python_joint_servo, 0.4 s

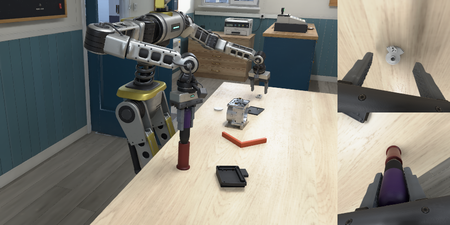R joints 80 96 -94 117 84 -77 -132, 305 -438 918, 0 -1 -100, -45 -90 1, 35. L joints 38 61 -47 69 -127 74 -101, 451 553 810, 7 30 -95, -96 28 2, 70. Torso joints 439. Base. Camera 616 -1488 1338, -31 89 -33, 94 34 3
right.servo_j([1.400, 1.682, -1.646, 2.049, 1.467, -1.345, -2.299])
right.gripper.move(0.035)
left.servo_j([0.667, 1.070, -0.829, 1.203, -2.221, 1.296, -1.762])
left.gripper.move(0.070)
torso.move(0.439)
base.move(0.000, 0.000, 0.000)

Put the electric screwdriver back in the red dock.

right.servo_j([1.400, 1.684, -1.647, 2.047, 1.475, -1.338, -2.305])
right.gripper.move(0.054)
